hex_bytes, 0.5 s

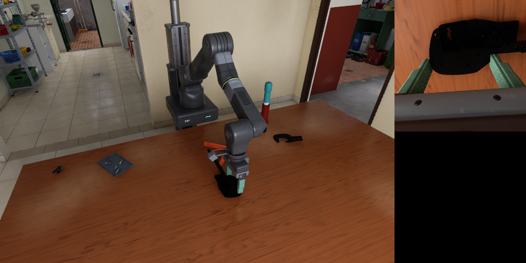R 112 654 648, 0 100 1, -32 -1 95, 85. Base. Camera 703, -2 55 84, 100 4 0

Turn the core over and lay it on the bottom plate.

7F5807863800800800528800800800
